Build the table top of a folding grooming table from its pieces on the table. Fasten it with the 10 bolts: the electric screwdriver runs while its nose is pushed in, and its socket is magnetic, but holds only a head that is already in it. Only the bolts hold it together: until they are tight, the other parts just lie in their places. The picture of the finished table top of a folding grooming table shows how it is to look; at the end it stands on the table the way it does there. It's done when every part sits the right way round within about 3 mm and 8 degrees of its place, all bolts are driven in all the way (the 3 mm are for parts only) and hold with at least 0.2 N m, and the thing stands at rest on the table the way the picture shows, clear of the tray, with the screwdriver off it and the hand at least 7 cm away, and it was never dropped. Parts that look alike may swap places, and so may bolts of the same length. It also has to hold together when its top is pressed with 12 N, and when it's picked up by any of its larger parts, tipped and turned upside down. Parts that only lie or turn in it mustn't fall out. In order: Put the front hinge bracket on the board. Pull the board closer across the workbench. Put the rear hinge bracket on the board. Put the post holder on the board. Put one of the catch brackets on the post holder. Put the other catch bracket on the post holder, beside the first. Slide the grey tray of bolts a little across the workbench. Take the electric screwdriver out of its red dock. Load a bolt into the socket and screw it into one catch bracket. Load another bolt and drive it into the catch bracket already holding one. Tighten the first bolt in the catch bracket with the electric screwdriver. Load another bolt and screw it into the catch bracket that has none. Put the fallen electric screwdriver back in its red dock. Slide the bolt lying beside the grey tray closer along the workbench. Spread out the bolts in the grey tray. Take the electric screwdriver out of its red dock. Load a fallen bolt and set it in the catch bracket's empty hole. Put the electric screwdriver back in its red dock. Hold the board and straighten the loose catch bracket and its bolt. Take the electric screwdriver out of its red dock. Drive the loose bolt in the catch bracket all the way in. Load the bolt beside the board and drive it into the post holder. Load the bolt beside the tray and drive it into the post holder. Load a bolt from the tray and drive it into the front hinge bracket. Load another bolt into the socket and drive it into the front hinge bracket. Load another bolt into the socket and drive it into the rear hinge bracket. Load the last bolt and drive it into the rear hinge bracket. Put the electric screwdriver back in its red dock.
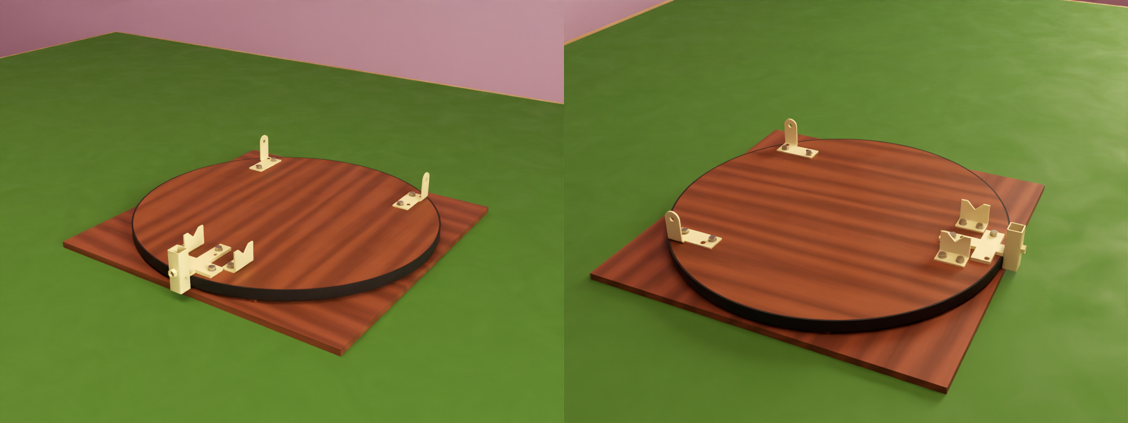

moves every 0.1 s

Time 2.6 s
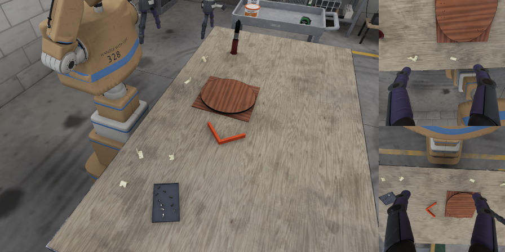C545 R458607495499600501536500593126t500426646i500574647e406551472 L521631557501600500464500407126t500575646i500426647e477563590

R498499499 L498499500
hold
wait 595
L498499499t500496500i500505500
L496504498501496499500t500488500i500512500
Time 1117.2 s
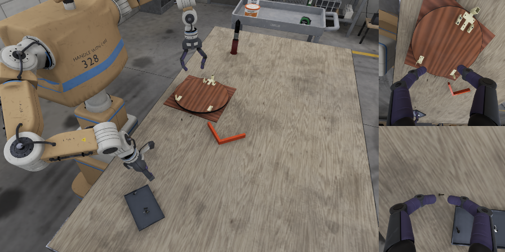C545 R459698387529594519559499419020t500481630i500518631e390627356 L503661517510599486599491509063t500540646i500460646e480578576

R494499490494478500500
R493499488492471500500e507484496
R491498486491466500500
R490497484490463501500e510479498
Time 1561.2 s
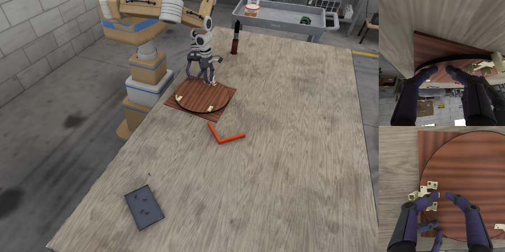C545 R526689531520597490455500411012t500485646i500515646e478591509 L505695545496576435600499493014t500516646i500485647e525615637

R503475498
R502478498 Li500479505
R501487499
Lt500504502
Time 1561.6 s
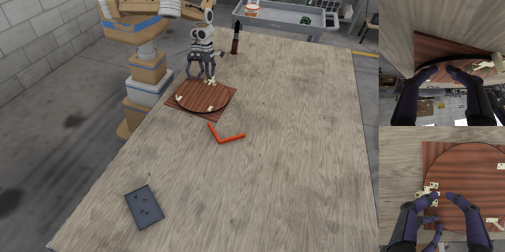C545 R527682531520598490455500411013t500484646i500515646e477585508 L505695545496576435600499493014t500516646i500484647e525615637

R499499500
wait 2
Li500480505
hold
Rt500497501i500503501
Rt500483505i500517505
Rt500462505i500538505
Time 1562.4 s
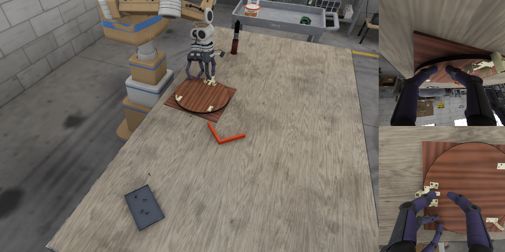C545 R527682531520598490455500411032t500474649i500523650e477585509 L505695545496576435600499494014t500515646i500484647e525615637

Rt500454501i500551500 Li500481505
Rt500461496i500544495
hold
Rt500487496
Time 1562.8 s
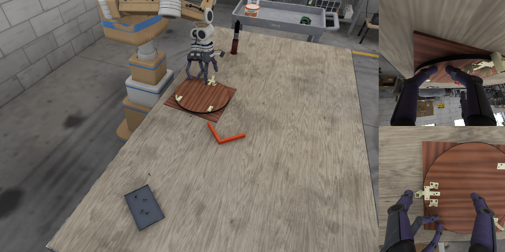C545 R527682531520598490455500411125t500429647i500571647e477585509 L505695545496576435600499494014t500515646i500484647e525615637

Rt500493498
hold
Rt500499500i500501500 Li500482505
Rt500501500
hold
Rt500501500 Lt500504501
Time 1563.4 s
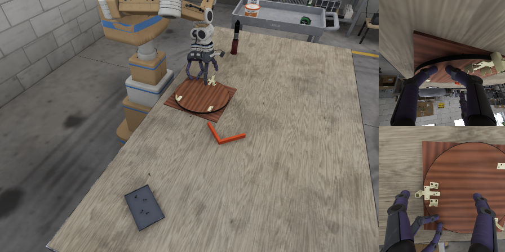C545 R527682531520598490455500411126t500425646i500574646e477585509 L505695545496576435600499493014t500516646i500484647e525615637

hold
hold
Li500482505
hold
Li500482505
hold
hold
hold
Li500483505
hold
hold
Lt500503501
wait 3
Rt500504500i500495500 Lt500502501
R500501500t500512500i500488500
R502504501500501500500t500512500i500488500
R504507502t500510500i500489500
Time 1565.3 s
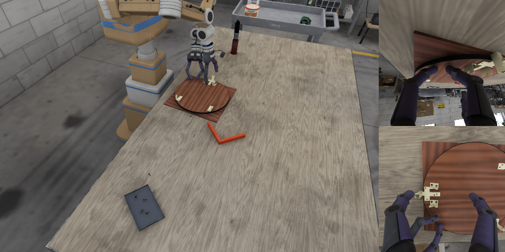C545 R527683531519598490454500411111t500436646i500564647e477586509 L505695545496576435600499493014t500516646i500485647e525615637

R505508502500502501500t500507500i500489500
R506509502t500505500i500489500
R506509502500501500500t500505500i500489500
R505509502500502500500t500506500i500489499 Lt500502502
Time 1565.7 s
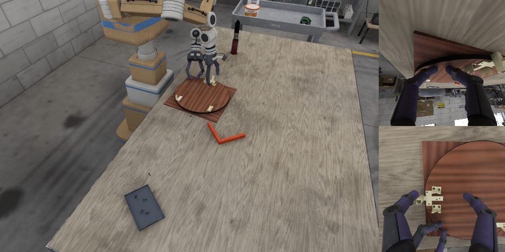C545 R530687532518598490453499412093t500443646i500553647e479590513 L505695545496576435600499493014t500516646i500485647e525615637

R504509501t500507500i500489494
R503510501500501500500t500508500i500488490 Li500484505
R502510501501501500500t500508499i500487485 Lt500502501
R501509501t500508496i500489489
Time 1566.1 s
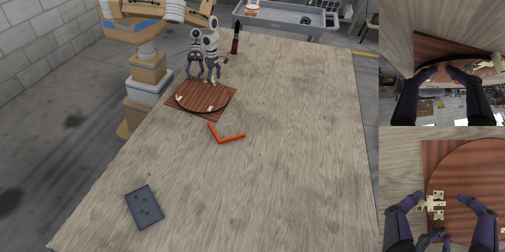C545 R532692532517598490451500413066t500453646i500535637e481594516 L505695545496576435600499494014t500515646i500484647e525615637

R500506500t500508493i500490493
R499504499t500508490i500490498
Rt500512487i500487499
Rt500511491i500488500 Li500485505
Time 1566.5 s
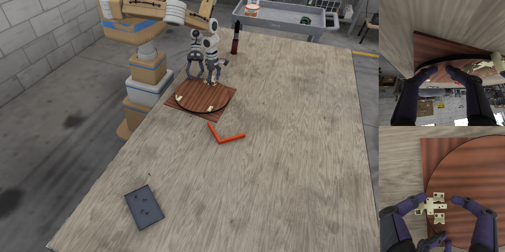C545 R533694532517598490451500413046t500462638i500525631e481596517 L505695545496576435600499494014t500515646i500484647e525615637

Rt500508495i500495500
Rt500505498i500495500 Lt500503500i500485504
Rt500505499 Li500485504
Rt500505500
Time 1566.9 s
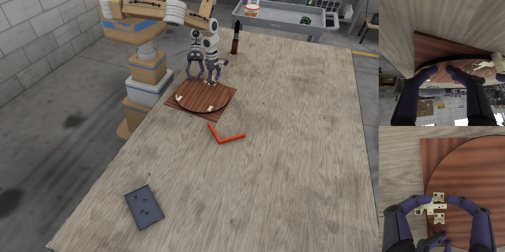C545 R533694532517598490450500413026t500473630i500516631e481596517 L505695545496576435600499493014t500516646i500485647e525615637

Rt500507500
Rt500506500 Lt500501501
Rt500505500
Rt500504500
